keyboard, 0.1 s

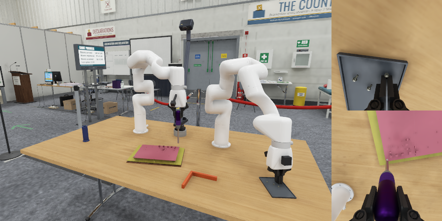R 73 299 1182, 1 100 0, -93 1 36, 31. L 515 518 821, 1 99 -11, 100 0 7, 2. Camera 547, 0 23 97, 100 1 0

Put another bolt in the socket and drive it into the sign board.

R> x31 L> x2
